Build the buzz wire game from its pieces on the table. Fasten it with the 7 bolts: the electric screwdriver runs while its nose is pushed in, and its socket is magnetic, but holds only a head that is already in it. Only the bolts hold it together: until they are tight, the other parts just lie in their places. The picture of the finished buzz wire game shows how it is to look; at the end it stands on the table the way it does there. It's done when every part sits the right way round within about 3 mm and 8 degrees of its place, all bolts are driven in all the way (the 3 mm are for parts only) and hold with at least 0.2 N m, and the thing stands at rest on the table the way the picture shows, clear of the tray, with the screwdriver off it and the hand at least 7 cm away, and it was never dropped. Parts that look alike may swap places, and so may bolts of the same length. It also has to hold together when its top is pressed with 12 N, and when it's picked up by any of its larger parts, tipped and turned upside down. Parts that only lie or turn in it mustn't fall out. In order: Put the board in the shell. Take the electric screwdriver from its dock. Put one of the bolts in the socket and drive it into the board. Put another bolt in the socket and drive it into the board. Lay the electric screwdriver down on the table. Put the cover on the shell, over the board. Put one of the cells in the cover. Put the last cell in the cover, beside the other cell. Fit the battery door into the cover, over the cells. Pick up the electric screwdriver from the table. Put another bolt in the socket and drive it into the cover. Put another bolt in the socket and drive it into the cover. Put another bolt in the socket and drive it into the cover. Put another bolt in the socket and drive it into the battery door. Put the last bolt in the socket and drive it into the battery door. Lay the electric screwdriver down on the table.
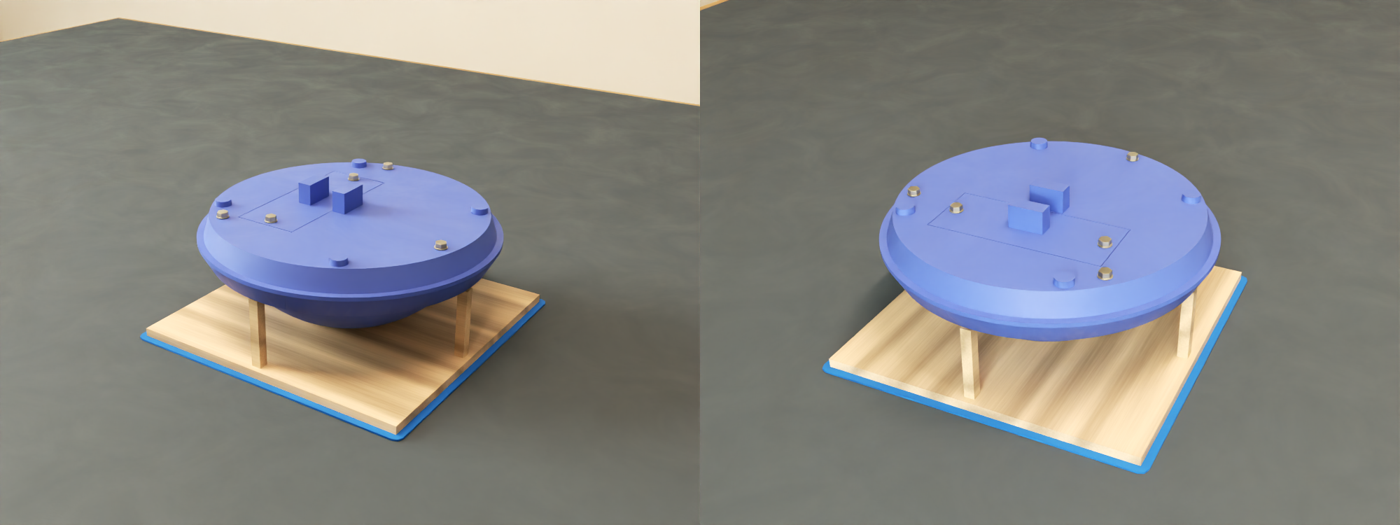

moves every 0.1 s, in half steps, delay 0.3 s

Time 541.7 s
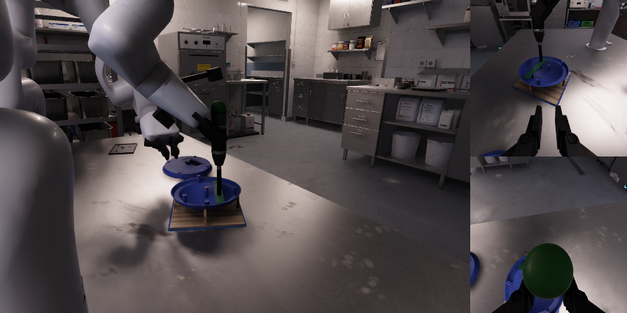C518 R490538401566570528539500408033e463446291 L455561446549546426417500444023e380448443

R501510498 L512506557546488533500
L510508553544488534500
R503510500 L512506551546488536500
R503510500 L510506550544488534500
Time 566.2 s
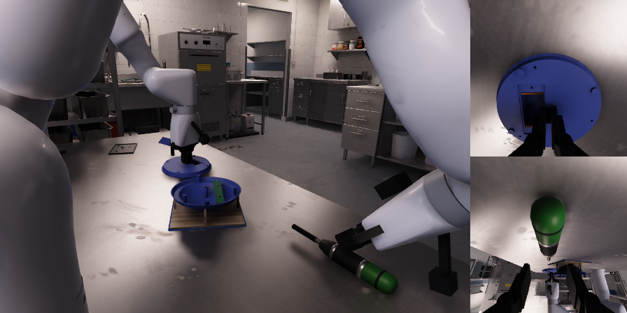C518 R553570355461572558417501444052e493460321 L460576479499600507433504426007e388450440

L518446450498452499500
L519450440497446500500
L519452440497442500500
L520460436498442499500
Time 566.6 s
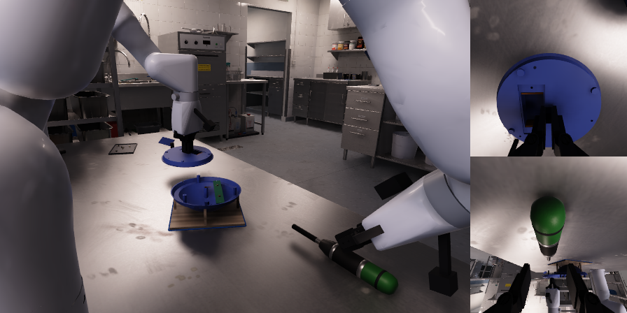C518 R553570355461572558417501444052e493460321 L463564472498600506453504412007e379448437

L518468437498442499500
L518480437497442500500
L520488439498440499500
L520498436500440500500
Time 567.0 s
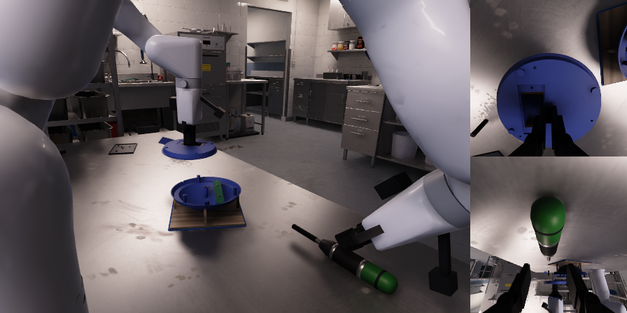C518 R553570355461572558417501444052e493460321 L466555460497600504491504401007e376447435

L523500435500442497500
L523498435498442499500
L518498434498442499500
L518498434500440497500
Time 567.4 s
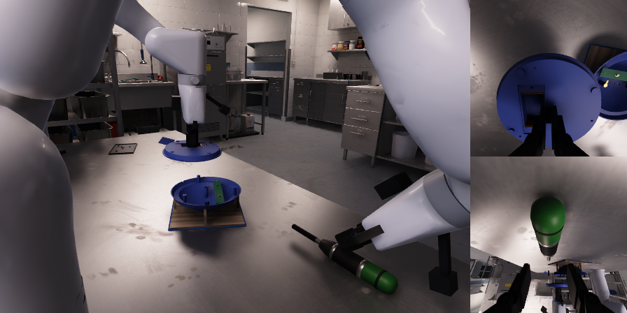C518 R553570354461572558417501444052e493460321 L470553446496600502535503407007e377447434

L520500436501442498500
L520500439501442498500
L521500437500440497500
L523498435500440497500
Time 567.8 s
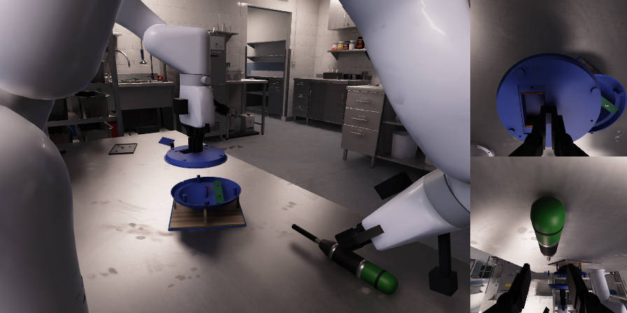C518 R553570354461572558417501444052e493460321 L475553432498600500572502431007e379447432

L520500439500442500500
L519500440501442498500
L516504443501444498500
L514512452501456498500
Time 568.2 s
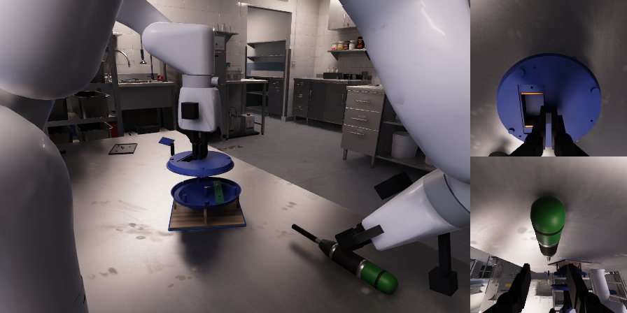C518 R553570354461572558417501444052e493460320 L479553418499600500595501470007e383448430

L511522465500468500500
L506526484500482500500
L504522493
L501512498498498499500
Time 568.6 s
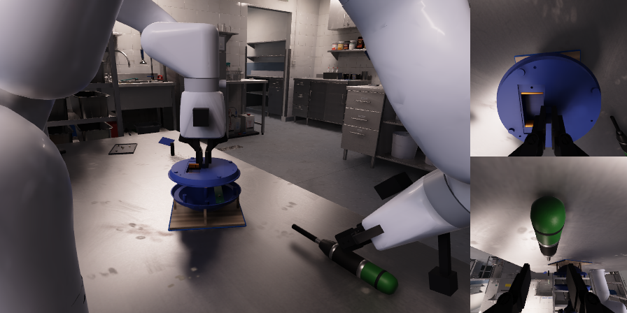C518 R553570355461572558417501444052e493460321 L483555406500600501600500507007e387450427

hold
hold
L499500502
hold
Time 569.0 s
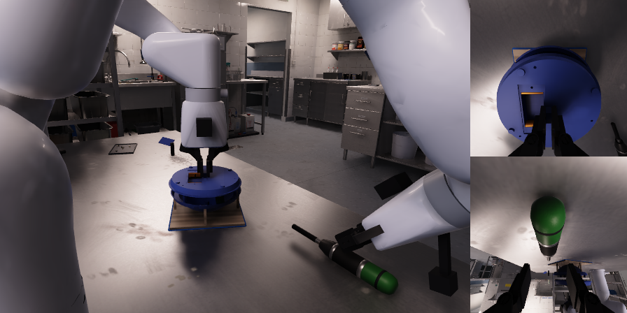C518 R553570354461572558417501444052e493460320 L483559405500600500599500513007e390451426

hold
hold
hold
hold
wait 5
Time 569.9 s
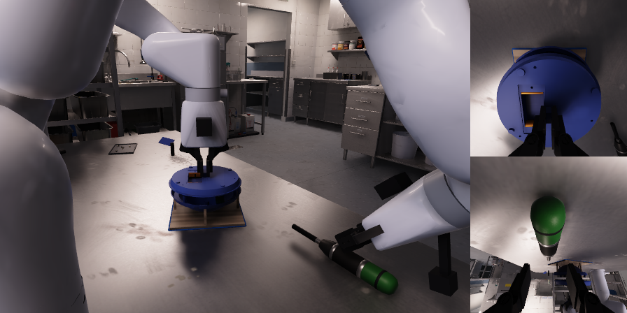C518 R553570355461572558417501444052e493460321 L483559405500600500599500513007e390451426

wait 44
L502502501
L502506504
L501508506501498498500
L499506507
L498506506
L499506507498500499500
L499508507
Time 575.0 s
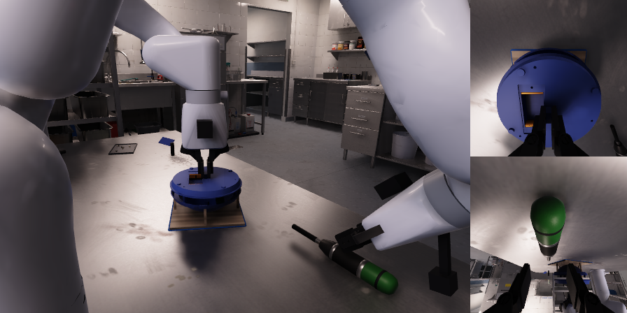C518 R553570355461572558417501444052e493460320 L483561406501600500599499514007e391451426

L501510506
L499510502
L499510502501500498500
L501508498
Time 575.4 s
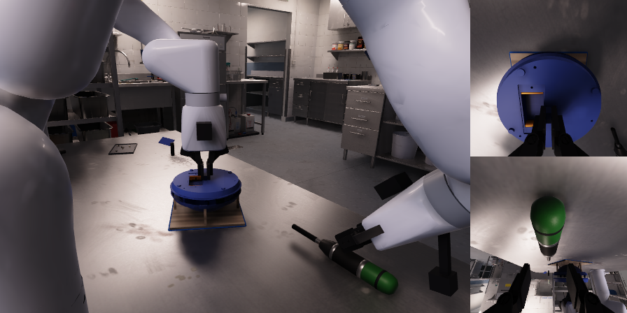C518 R553570354461572558417501444052e493460320 L483562407501600500599499513007e391451427

L501508498
L500508500
hold
L501504498
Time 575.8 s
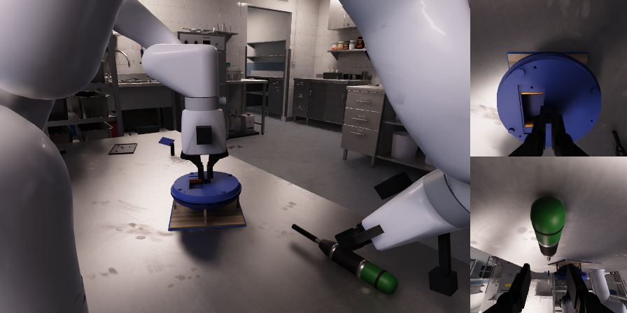C518 R553570355461572558417501444052e493460320 L483565407502600500599498513007e392451426

L501504498
L500504497
L500500497
hold
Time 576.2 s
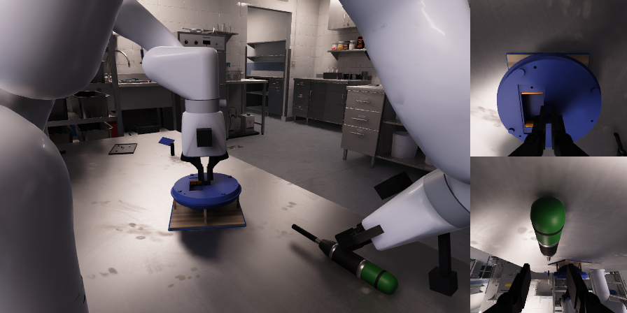C518 R553570354461572558417501444052e493460320 L483565408502600501599498514007e392452426

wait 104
L501500498498500499514
L501500498498500499513
hold
hold
L499500502
hold
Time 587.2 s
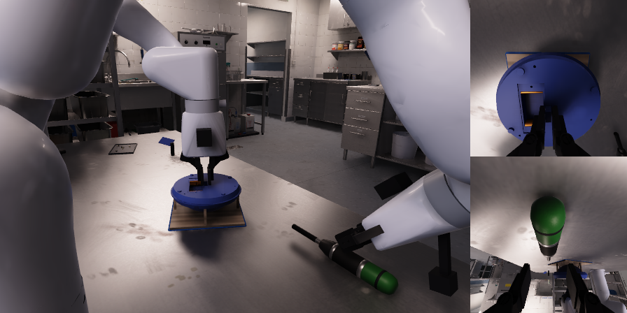C518 R553570354461572558417501444052e493460320 L483565407502600500599498513014e392452426

L500496500
L500484500
L499472504502500501510
L494468523509498502500
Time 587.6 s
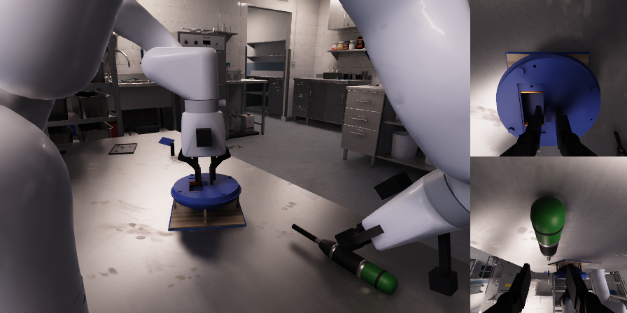C518 R553570355461572558417501444052e493460321 L483565407502600500599498514020e392452426

L482478547516494503500
L472490571525490505500
L467502590530488507500
L463508597534486510500
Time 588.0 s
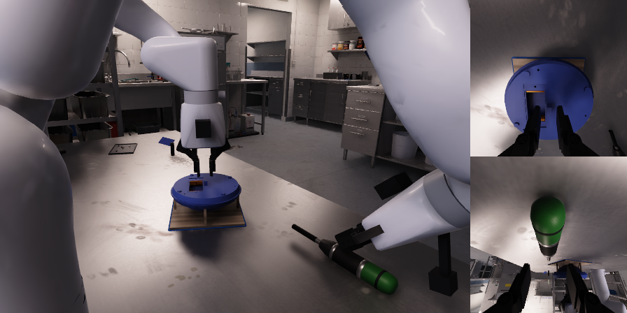C518 R553570355461572558417501444052e493460321 L482560411501600504599498515028e389451427

L465508598535486508500
L469504594535488508500
L468504598535488511500
L468506598534488513500
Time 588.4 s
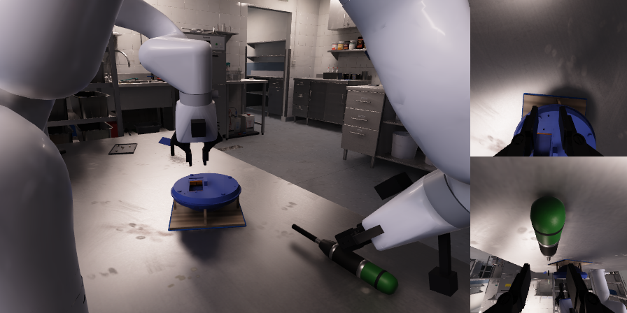C518 R553570354461572558417501444052e493460320 L474560432494596529597498525030e386449429

L468508598534486513500
L465508598534486513500
L462506599535486514500
L462506596534488515500
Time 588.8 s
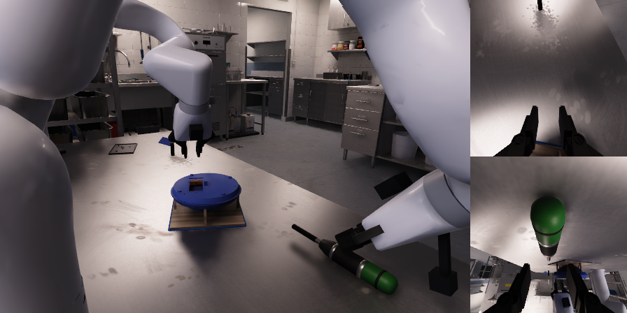C518 R553570355461572558417501444052e493460321 L468561451485586548595499532030e387450429

L465506598534488515500
L467506595531488516500
L467506595531488516500
L466506594533488517500
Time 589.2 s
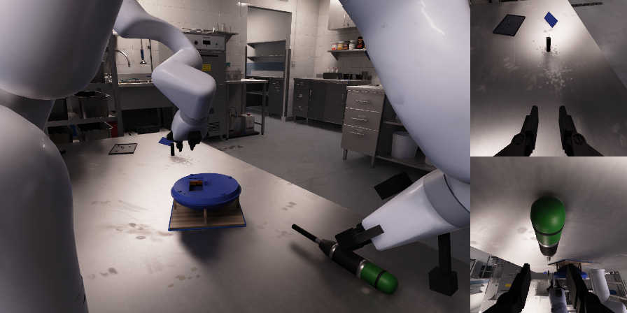C518 R553570354461572558417501444052e493460320 L460562473471570565591499541030e393452430

L466506591531488518500
L464506590529488519500
L466506584524490515500
L471512569517494511500
